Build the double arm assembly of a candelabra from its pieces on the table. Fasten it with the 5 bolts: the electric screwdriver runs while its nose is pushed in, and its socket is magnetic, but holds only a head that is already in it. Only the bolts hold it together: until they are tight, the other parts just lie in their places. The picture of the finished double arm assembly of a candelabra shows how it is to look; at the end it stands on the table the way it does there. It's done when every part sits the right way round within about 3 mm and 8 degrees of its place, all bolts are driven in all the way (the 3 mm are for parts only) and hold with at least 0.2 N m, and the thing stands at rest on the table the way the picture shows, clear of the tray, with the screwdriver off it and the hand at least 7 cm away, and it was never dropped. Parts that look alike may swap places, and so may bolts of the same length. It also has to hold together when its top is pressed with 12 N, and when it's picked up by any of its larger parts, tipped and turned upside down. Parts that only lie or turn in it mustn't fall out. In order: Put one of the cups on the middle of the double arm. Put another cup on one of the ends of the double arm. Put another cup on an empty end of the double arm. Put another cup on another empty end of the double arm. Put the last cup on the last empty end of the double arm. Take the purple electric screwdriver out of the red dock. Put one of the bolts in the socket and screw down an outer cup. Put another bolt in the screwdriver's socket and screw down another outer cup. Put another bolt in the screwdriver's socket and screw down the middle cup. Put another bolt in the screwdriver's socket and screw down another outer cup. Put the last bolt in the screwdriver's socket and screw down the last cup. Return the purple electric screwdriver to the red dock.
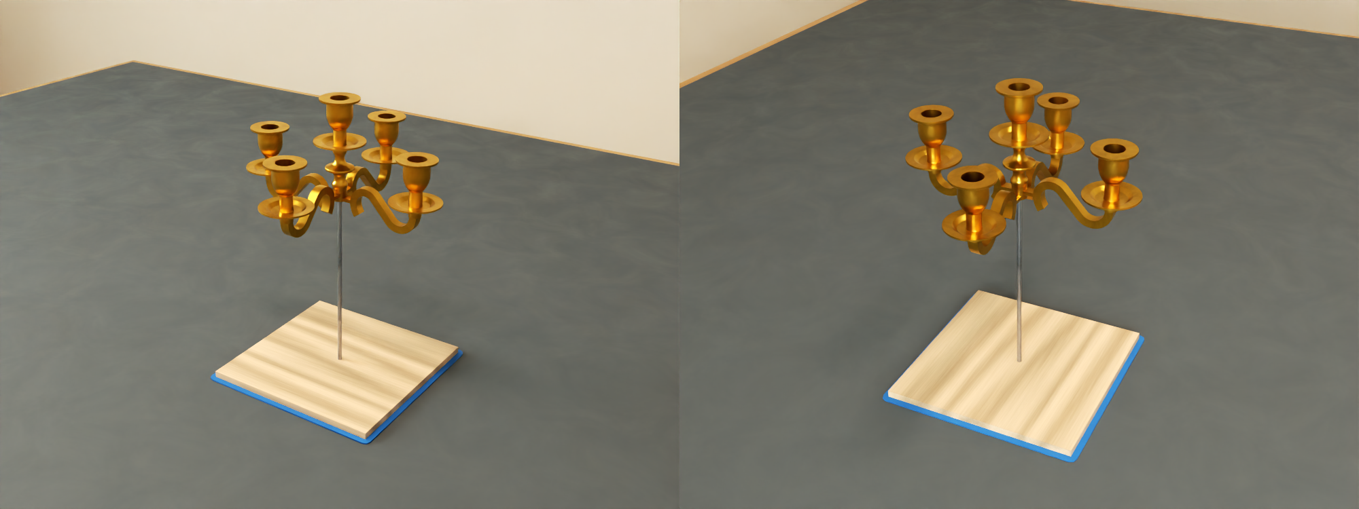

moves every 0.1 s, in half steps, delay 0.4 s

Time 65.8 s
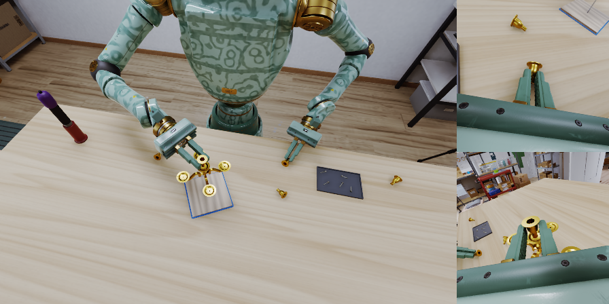C556 R487626328574516435433501425021e398620416 L557669357448554433421501562008e628619449

L497504501e503498493
L500498500e500500500
hold
hold
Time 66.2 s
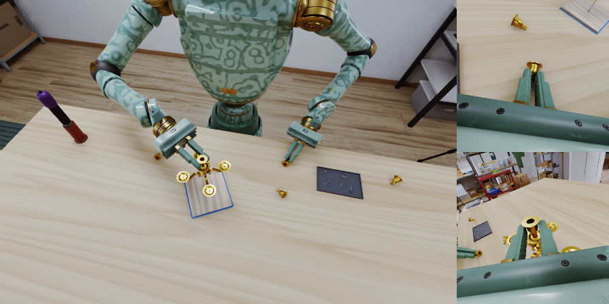C556 R487626328574516435433501425021e398620416 L558670357448553433421501562008e629619447

hold
hold
hold
hold
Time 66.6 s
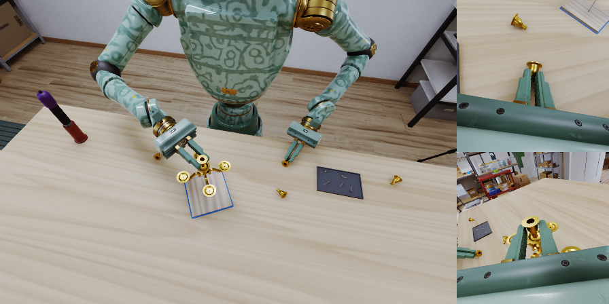C556 R487626328574516435433501425021e398620416 L558670357448554433421501562008e629619447

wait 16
R499500502
R499502502
hold
R500502500
R500502500
R499502502
R500498500
R500498500
